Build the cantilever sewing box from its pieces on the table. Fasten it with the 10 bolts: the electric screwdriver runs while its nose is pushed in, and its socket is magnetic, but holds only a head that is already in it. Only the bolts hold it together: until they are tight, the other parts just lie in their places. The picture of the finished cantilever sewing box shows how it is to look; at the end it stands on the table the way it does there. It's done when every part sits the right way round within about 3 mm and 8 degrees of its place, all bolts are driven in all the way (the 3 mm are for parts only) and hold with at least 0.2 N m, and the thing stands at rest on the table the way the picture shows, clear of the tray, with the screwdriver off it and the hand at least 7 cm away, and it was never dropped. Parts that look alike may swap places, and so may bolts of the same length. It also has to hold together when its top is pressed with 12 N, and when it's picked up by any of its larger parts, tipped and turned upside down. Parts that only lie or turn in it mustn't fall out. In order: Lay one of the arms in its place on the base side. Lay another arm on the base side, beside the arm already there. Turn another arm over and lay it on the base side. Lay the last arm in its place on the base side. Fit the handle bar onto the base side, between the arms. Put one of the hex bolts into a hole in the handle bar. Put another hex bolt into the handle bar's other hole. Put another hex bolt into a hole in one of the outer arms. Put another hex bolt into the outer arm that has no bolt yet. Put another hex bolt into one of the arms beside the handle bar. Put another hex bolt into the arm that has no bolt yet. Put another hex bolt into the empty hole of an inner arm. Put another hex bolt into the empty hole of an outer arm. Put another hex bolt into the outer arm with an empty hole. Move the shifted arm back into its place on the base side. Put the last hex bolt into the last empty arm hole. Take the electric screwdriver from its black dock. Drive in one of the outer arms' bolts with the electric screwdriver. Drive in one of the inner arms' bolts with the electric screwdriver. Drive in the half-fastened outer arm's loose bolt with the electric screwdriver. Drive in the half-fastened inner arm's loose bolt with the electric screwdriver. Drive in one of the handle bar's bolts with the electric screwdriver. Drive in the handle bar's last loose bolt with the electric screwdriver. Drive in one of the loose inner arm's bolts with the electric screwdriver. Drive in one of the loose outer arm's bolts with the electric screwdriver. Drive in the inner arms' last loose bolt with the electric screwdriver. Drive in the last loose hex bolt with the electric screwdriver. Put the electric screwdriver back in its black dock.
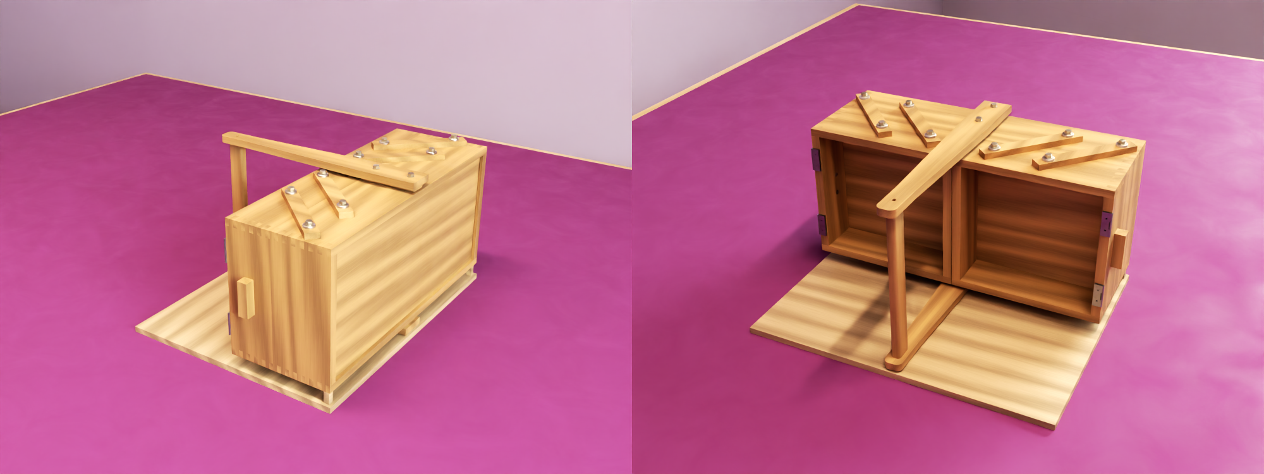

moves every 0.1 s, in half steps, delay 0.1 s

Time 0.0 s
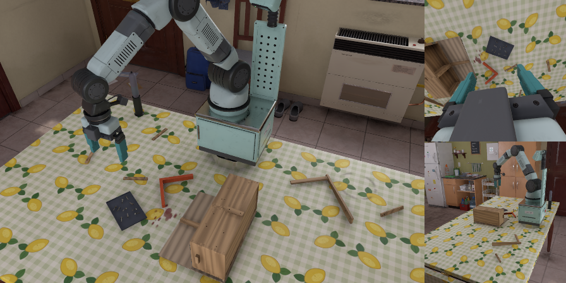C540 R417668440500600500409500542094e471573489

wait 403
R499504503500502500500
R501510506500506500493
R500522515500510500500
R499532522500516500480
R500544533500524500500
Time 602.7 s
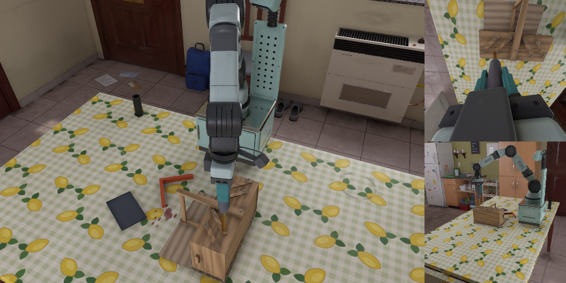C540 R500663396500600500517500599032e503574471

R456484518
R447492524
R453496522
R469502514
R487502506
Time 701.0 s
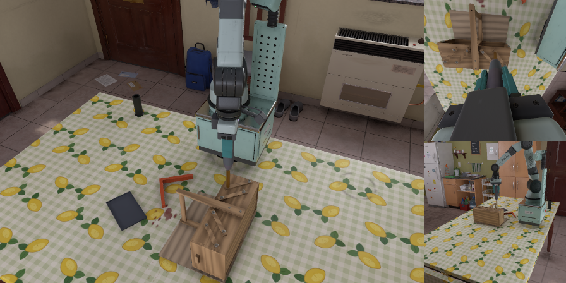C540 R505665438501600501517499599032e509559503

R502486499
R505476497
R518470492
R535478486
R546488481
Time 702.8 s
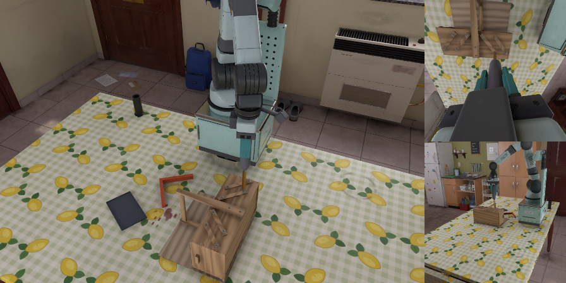C540 R517661433500600500517500599032e512560502

R500508500
R500508500
R500506500
R500506500
hold
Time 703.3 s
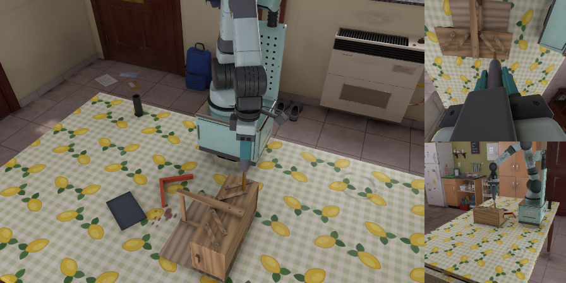C540 R517663432500600500517500599032e512560501

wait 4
R500506500
hold
hold
R499506498
hold
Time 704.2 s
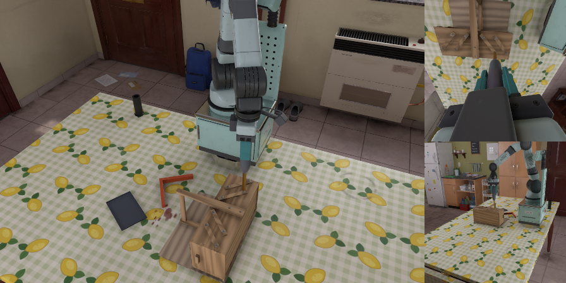C540 R517663432501600500517500599032e512560501

hold
R500506500
hold
hold
hold
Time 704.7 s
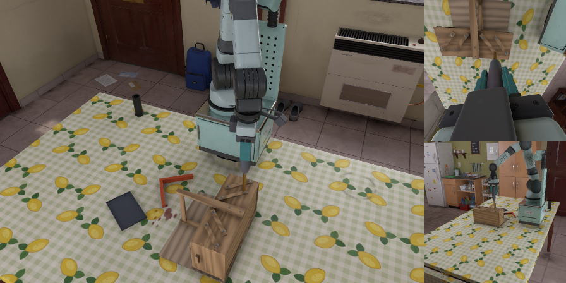C540 R517664432501600500517499599032e512560500

R500506500
hold
hold
hold
hold
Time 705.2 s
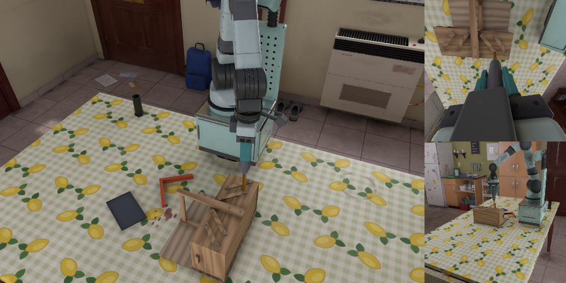C540 R517664432501600501517499599032e512560500

hold
hold
R498506501
hold
hold
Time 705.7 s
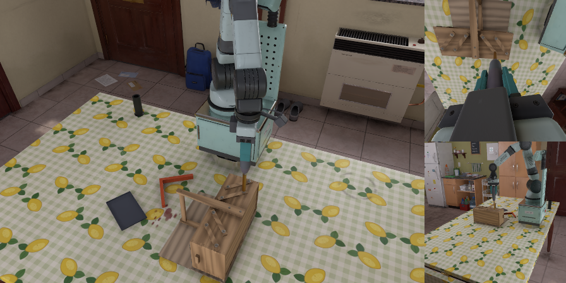C540 R517664432501600500517499599032e512560500

R501506502
hold
hold
R498506501
hold
